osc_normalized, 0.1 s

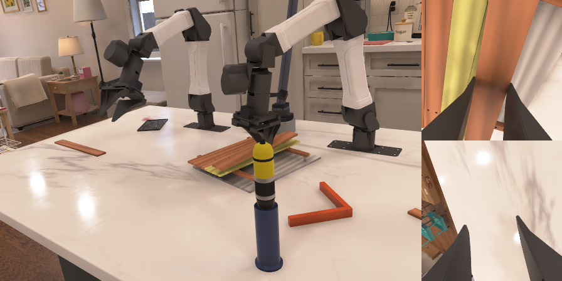R 465 -353 155, 62 12 -78, -77 -9 -63, 51. L 310 112 78, 5 -13 -99, 17 98 -12, 34. Camera 1110 585 411, -73 -60 -32, -61 79 -10

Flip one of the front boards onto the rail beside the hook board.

[0.010, -0.121, -0.063, -0.068, 0.099, -0.070, -0.37, -0.016, 0.053, -0.028, 0.063, 0.018, -0.037, 0.15]
